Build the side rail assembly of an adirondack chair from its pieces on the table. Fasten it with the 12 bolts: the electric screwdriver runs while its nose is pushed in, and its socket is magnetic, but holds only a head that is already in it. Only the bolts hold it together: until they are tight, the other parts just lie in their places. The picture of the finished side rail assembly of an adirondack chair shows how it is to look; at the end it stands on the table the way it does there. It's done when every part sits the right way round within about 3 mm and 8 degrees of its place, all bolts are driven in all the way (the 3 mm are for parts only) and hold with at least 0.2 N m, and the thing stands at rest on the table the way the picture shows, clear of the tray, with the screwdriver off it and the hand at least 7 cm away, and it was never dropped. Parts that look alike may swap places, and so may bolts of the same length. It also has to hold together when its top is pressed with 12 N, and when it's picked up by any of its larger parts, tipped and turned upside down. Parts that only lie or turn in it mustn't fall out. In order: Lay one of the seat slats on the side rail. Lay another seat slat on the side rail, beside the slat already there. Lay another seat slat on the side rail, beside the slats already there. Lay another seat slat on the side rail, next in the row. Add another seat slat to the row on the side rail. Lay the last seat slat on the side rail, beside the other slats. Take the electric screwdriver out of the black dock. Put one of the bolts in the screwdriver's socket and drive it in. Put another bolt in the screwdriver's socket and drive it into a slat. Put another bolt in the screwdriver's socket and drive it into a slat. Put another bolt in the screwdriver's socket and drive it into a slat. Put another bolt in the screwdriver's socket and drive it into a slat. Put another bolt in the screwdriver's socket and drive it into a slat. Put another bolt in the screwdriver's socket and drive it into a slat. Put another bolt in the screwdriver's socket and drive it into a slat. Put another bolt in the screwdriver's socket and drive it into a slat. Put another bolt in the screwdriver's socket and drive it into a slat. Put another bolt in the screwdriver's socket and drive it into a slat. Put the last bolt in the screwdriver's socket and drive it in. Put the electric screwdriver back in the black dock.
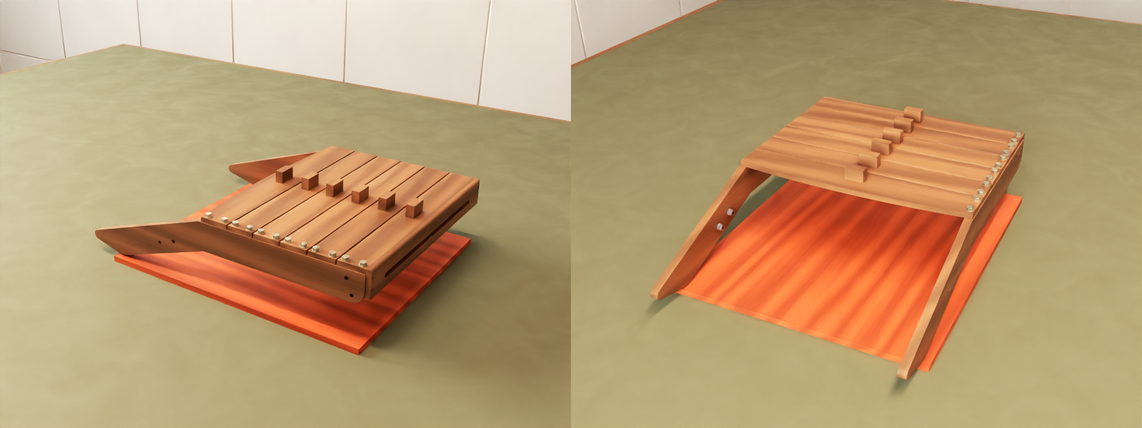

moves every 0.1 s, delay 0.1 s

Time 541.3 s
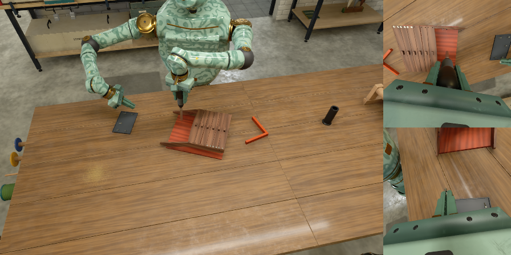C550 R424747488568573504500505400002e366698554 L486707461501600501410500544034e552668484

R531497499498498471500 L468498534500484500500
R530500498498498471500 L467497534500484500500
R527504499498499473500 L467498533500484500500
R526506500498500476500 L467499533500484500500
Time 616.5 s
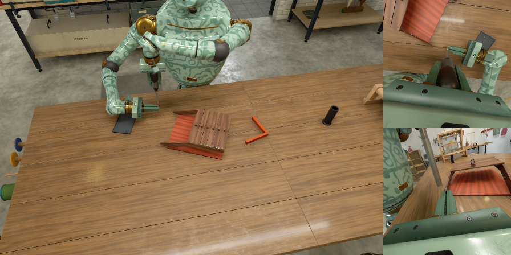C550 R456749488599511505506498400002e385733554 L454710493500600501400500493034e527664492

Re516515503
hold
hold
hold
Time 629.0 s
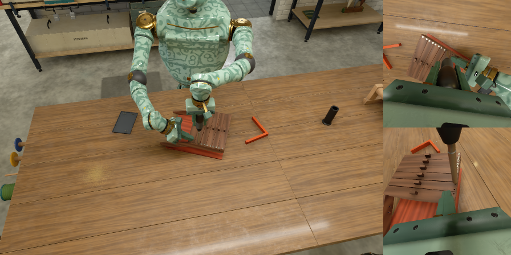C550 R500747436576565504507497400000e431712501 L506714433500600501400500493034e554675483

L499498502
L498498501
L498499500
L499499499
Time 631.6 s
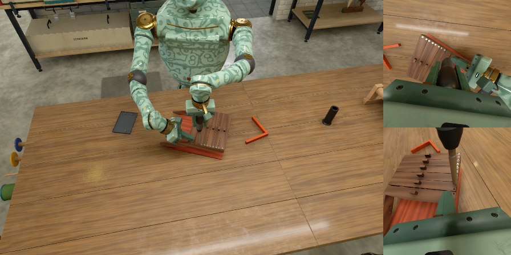C550 R500747436576565504507497400000e431712501 L506715433500600502400500493034e554675483

L502499501
hold
L500500502
hold
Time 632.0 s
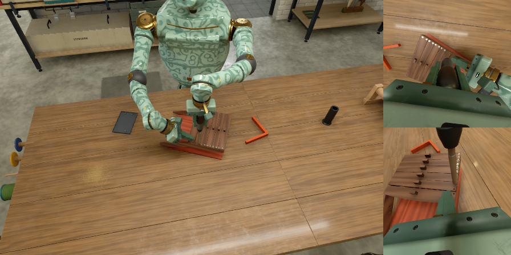C550 R500747436576565504507497400000e431712501 L506715433500600501400500493034e556676483

L500500500
hold
hold
hold
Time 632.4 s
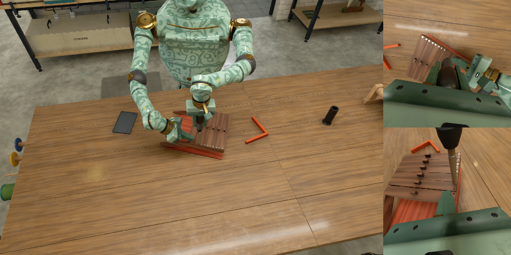C550 R500747436576565504507497400000e431712501 L506715433500600501400500493034e555676483

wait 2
L500501500
L500504500
L499507501
L500509500
L500509500
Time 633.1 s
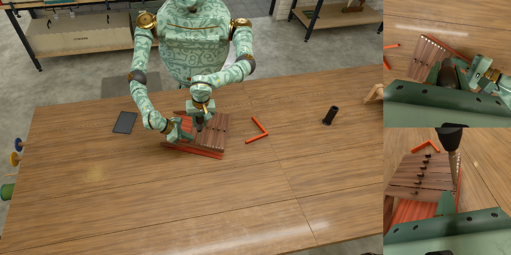C550 R500747436576565504507497400000e432712501 L506716433500600501400500493034e555676483

L500508500
L500507500
L500506500
hold
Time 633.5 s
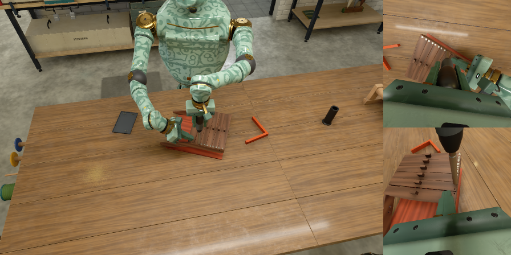C550 R500747436576565504507497400000e432712501 L506717433500600500400500493034e555677483

hold
hold
hold
hold
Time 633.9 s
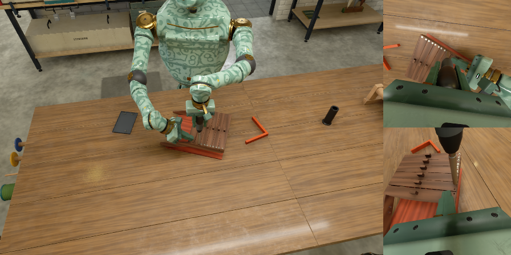C550 R500747436576565504507497400000e432712501 L506717433500600500400500493034e555677482

L500506500
hold
hold
hold
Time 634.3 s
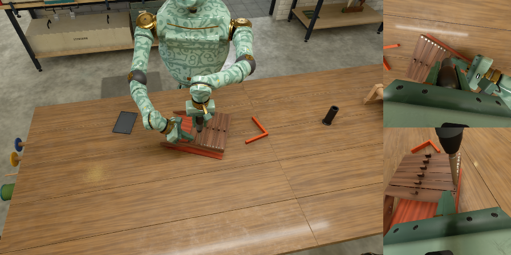C550 R500747436576565504507497400000e432712501 L506717433500600501400500493034e555677482

L500506500
hold
L500506500
hold
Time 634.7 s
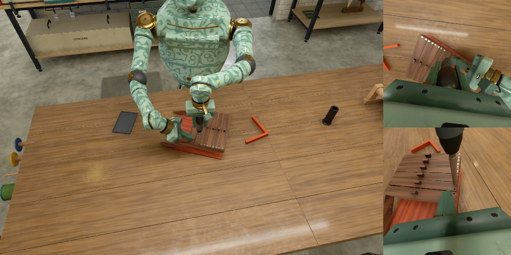C550 R500747436576565504507497400000e432712501 L506717433500600501400500493034e555677482

L500506500
hold
L500506500
hold
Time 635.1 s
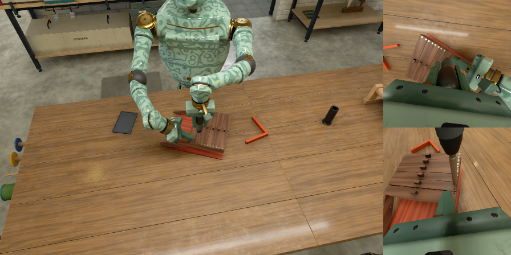C550 R500747436576565504507497400000e432712501 L506717433500600501400500493034e555677482

L500506500
hold
hold
hold
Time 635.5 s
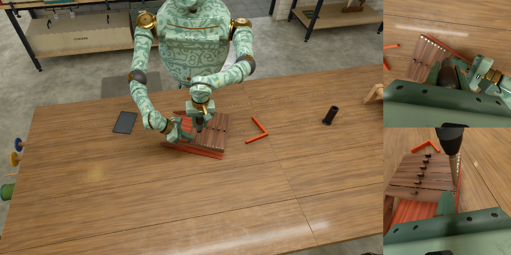C550 R500747436576565504507497400000e431712501 L506717433500600501400500493034e555677482

hold
hold
L500506500
hold
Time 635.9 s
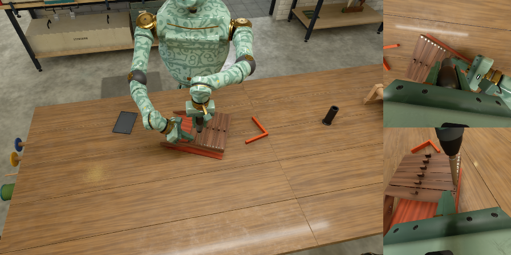C550 R500747436576565504507497400000e431712501 L506718433500600501400500493034e555677482

hold
hold
hold
hold
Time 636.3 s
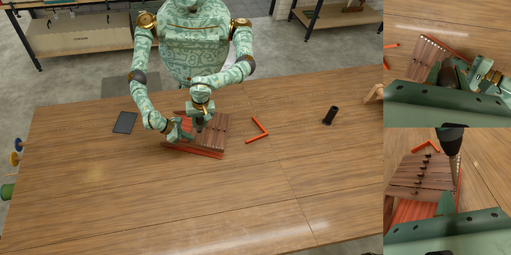C550 R500747436576565504507497400000e431712501 L506718433500600501400500491034e555677482

hold
hold
hold
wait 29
L500504500
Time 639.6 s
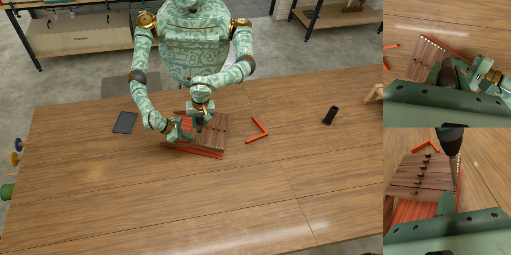C550 R500747436576565504507497400000e431712501 L506718433500600501400500493034e555677482

L500501500
L500497500
L500495500
L500494500
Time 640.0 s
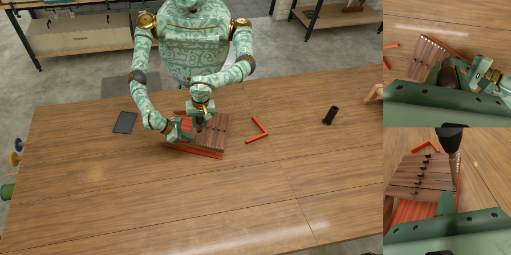C550 R500747436576565504507497400000e431712501 L506717433500600501400500493034e555676482

L500491500
R499496501 L500486501
R495487501 L500485501
R488479503500500502500 L500484501
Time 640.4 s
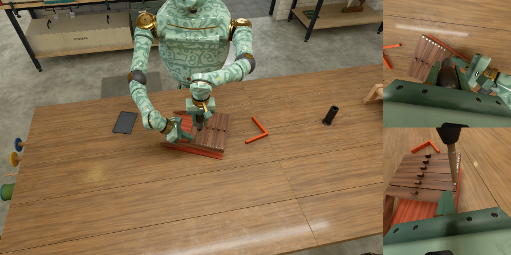C550 R499746436576565504507497400000e431712501 L506713433500600501400500493034e555675483

R477478510500501504500 L499483501
R468483517500501507500 L499485501
R462493524500501509500 L499492501
R460500528501501511500
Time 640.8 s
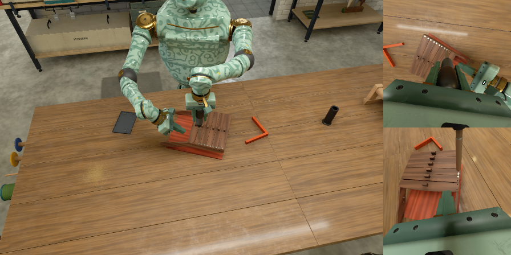C550 R488738441570571502506497400000e420711503 L506707433500600501400500493034e553670483

R458502530501501511500
R457502530501501511500e463499519
R456503530501501512500
R456502529501501512500
